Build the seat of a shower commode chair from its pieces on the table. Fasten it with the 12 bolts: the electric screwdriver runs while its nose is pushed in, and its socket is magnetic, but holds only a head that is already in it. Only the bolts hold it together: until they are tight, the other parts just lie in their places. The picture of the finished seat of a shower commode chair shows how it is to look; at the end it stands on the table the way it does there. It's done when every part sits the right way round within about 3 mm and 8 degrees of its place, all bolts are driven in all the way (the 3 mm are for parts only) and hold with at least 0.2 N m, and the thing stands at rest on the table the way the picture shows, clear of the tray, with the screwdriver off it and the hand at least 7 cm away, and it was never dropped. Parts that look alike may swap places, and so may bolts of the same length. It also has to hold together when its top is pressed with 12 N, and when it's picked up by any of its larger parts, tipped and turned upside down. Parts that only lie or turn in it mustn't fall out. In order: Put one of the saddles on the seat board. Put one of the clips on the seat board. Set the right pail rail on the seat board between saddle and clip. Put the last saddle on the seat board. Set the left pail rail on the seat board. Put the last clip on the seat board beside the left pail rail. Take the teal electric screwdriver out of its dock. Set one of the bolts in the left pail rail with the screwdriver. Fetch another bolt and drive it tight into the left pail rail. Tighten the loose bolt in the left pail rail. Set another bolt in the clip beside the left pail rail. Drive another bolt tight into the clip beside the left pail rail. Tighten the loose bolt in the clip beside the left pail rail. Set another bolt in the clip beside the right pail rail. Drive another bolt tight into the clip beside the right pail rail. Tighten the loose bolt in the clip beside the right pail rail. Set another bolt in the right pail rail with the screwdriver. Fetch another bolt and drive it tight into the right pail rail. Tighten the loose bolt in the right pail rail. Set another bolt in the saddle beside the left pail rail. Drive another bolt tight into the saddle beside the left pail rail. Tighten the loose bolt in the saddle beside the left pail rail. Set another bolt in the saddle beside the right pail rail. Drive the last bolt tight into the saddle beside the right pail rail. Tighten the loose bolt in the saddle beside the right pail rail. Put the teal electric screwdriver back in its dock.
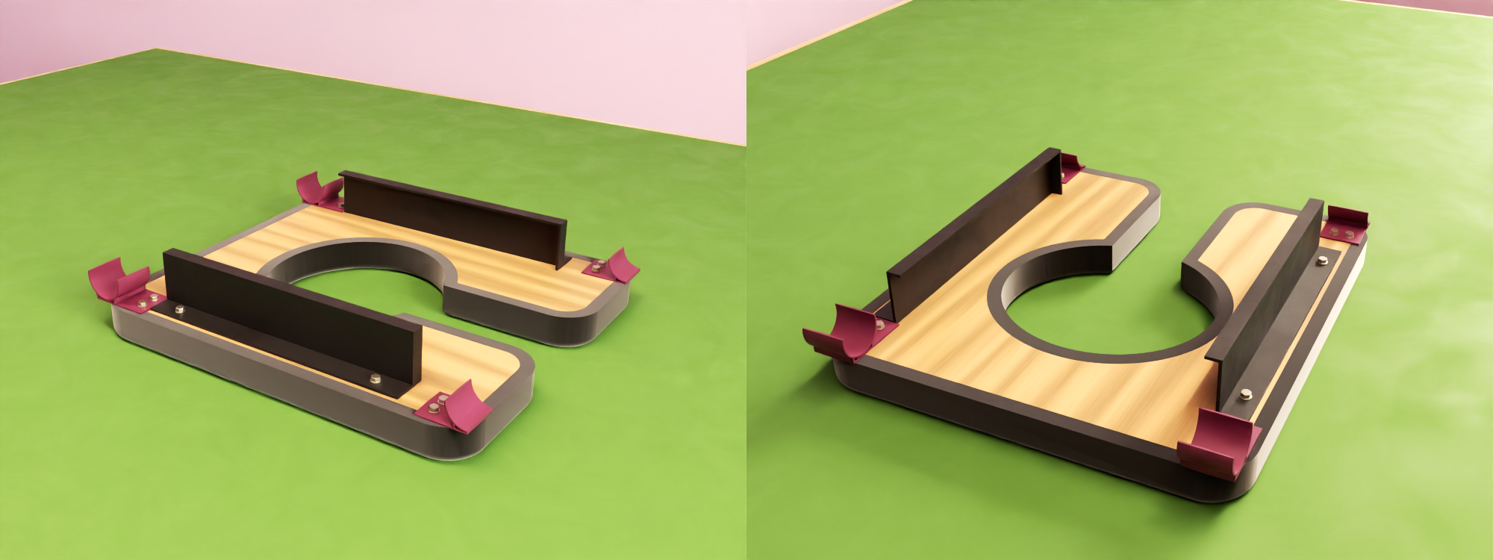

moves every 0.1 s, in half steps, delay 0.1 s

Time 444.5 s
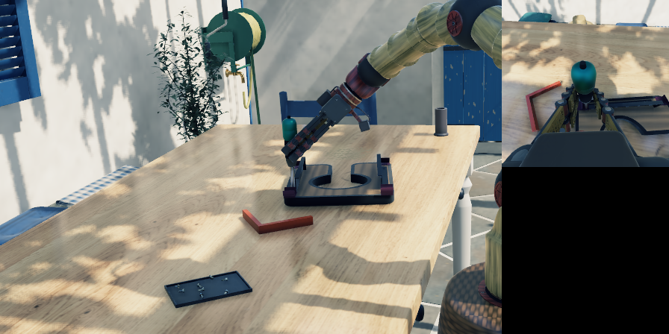C515 R515610694427567513518501598030e600531592

hold
hold
hold
hold
hold
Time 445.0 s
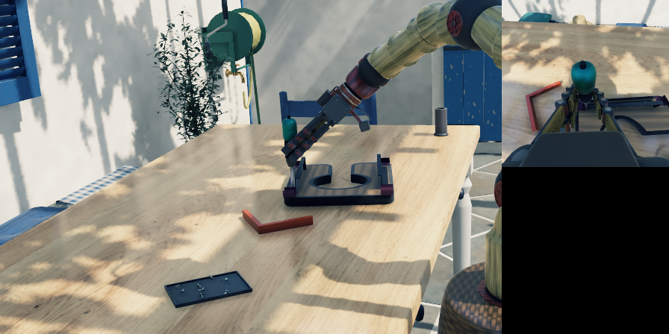C515 R515610694427567513518501598030e600531592

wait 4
R500500497
R497496497498500496500
R487496499498500487500
R479500499496500477500
R472502501496500469500
R466506501495500468500
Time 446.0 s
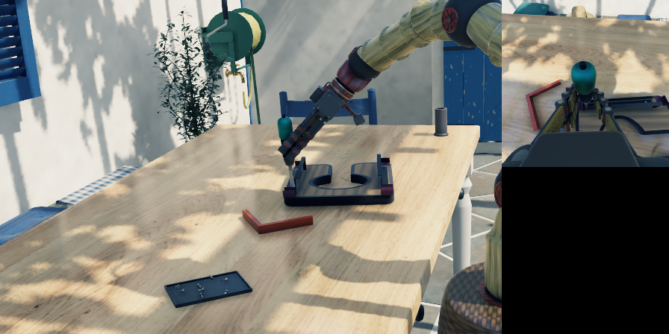C515 R513609695434574511518501598030e597529594

R465506503495500468500
R465506503496500472500
R472502501498500479500
R479498499500498486500
R487492499501500496500
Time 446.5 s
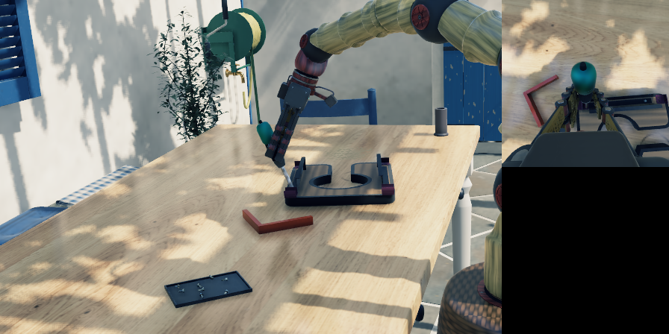C515 R504611696461592507519501598030e585527602

R496486499
hold
hold
hold
hold
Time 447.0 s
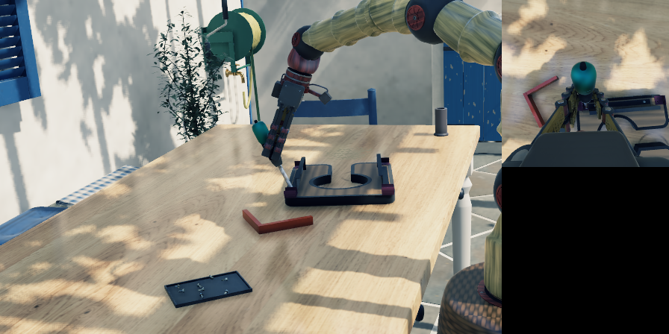C515 R503610696463593507519500598030e583527603

hold
hold
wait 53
R500490497
R500484497
R500470497499500499500e495506506
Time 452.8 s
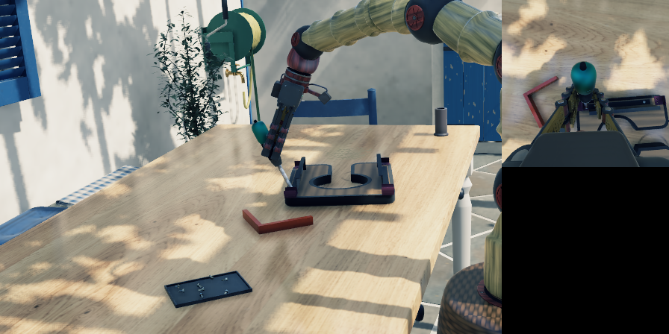C515 R502609696463593507519500598030e583527603

R499454499497502497500
R490442490496508493500
R478442477490516488500
R465452459487526482500
R454468441485532475500
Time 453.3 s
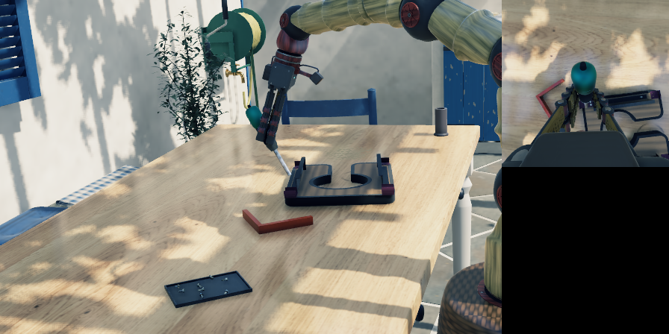C515 R498597692472596504530505595030e579526604

R448484424489534473500
R446494414493534475500
R450500407496534477500
R454502405501532479500
R456504407505532480500
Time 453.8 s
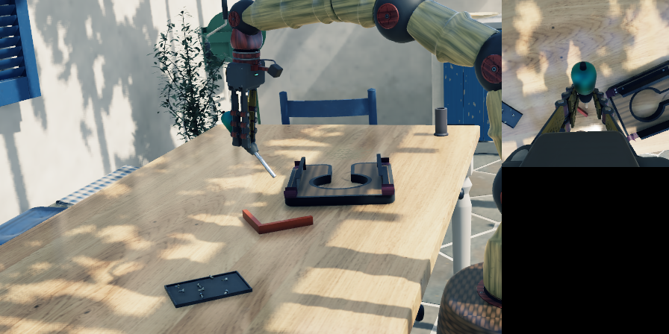C515 R485596673494600503556501583030e568525599

R456502407509530484500e456514465
R460502405511530485500
R465500402514528488500
R467498401517528488500
R468500399518528489500
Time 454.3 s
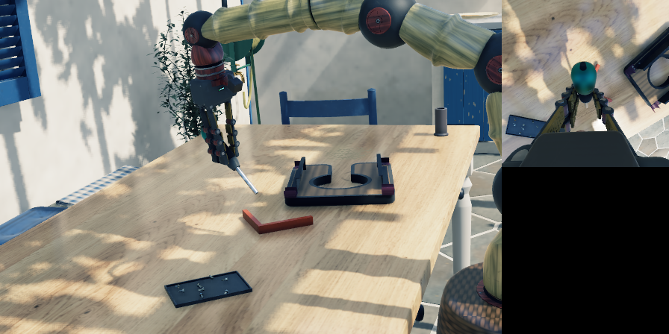C515 R475598649510599513575483564030e559526588

R470502401520528494500
R474502402521526495500
R479502399521526498500
R481504397524526501500
R481502400524524503500e477518448
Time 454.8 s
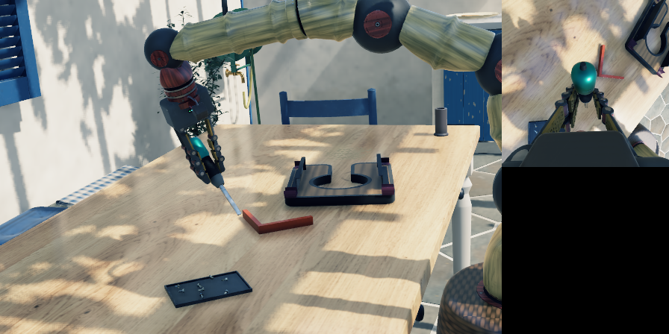C515 R466600619521593531588468535030e553526571

R482496399526524505500
R484496397526524508500
R484498394529522510500
R487502397529522513500
R489502400529522516500
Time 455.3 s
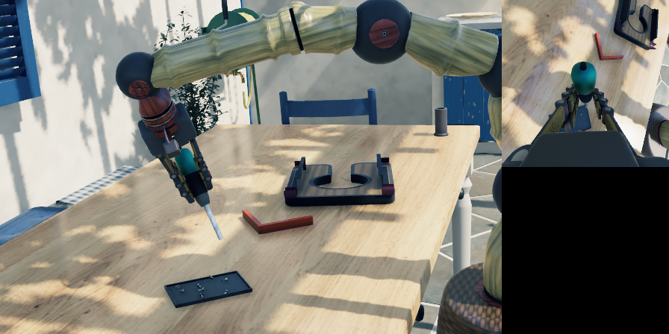C515 R462600594523585547594469510030e551528559

R494506404528520520500
R499514404529520524500
R505522412529518524500
R510526425528516526500e495534452
R511528444521514522500
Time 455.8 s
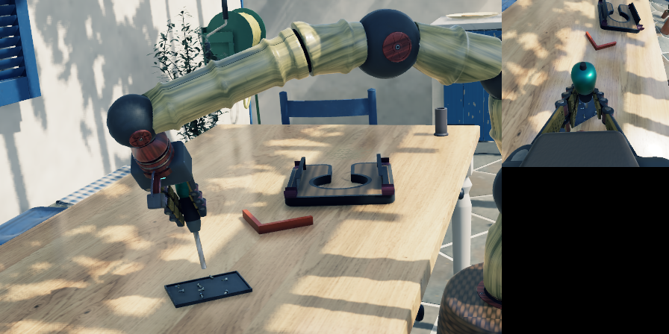C515 R461605569517573566598489487030e550532544

R512526467515508516500
R507520484507504510500
R505512494
R504504498
hold
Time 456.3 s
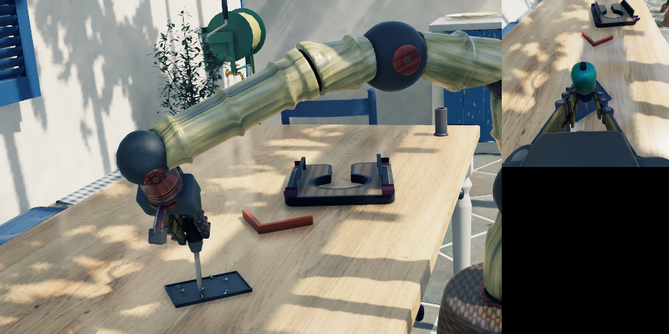C515 R462611562514568572598501481030e551537539

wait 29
R503498500
R504504501500502500500
R504508501
R501508501497500500500
R501504501
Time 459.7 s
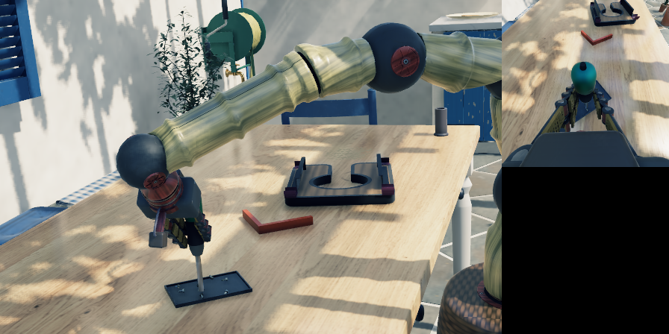C515 R462613562514568572598500480030e550537539

R503500503
R500498506501496501500
R495498512500492500500
R492498514500490500500
R491498519500488500500
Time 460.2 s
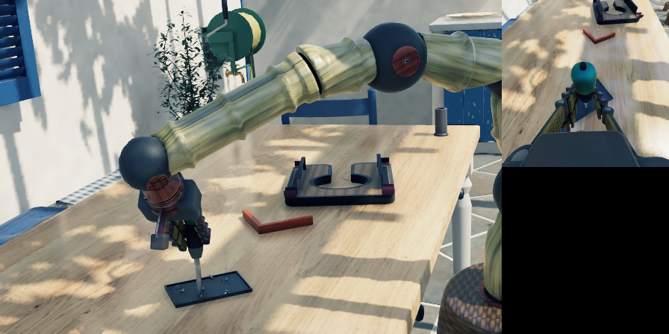C515 R462614563512569571599500483030e551537539

R493498516501488501500
R496496513501492501500
R497490509500496500500
R499484507497498497500
R491482519484498491500
